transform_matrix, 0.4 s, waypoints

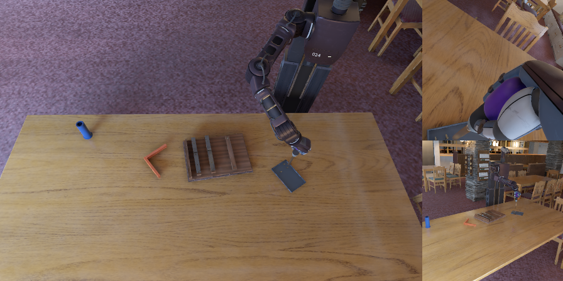R 526 -47 203, -13 -1 -99, -6 100 0, 22, tips 13 21 104, 19 55 104, 5 57 104, -8 36 47, -18 35 43. Base. Camera 1162 -314 1180, -52 -9 -85, -21 98 2
matrix: -0.989 -0.063 -0.132 0.526 -0.062 0.998 -0.009 -0.047 0.132 -0.001 -0.991 0.203; gripper: 0.022; thumb: 0.013 0.021 0.104; index: 0.019 0.055 0.104; middle: 0.005 0.057 0.104; ring: -0.008 0.036 0.047; little: -0.018 0.035 0.043
base: 0.000 0.000 0.000

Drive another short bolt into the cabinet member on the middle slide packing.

matrix: -0.986 -0.111 -0.123 0.523 -0.110 0.994 -0.014 -0.036 0.124 0.000 -0.992 0.170; gripper: 0.007; thumb: 0.013 0.037 0.100; index: 0.019 0.050 0.103; middle: 0.005 0.049 0.101; ring: -0.008 0.035 0.047
